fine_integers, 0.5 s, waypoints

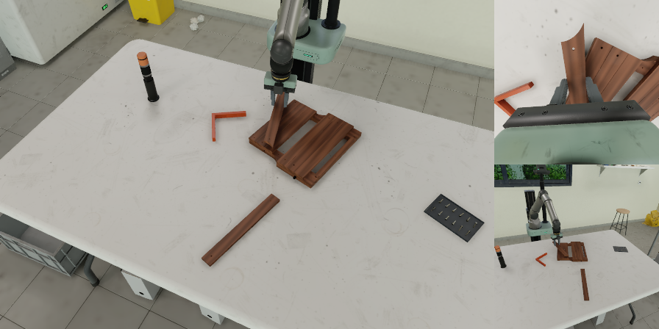R 570 148 830, 0 0 -100, -20 98 0, 35. Base. Camera 1635 544 1849, -57 -29 -77, -42 91 -3
57005,14786,82996,3110,-31255,59,3510,0,0,0

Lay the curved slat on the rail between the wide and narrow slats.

58659,24281,82834,-2431,-31390,-62,2248,0,3,1
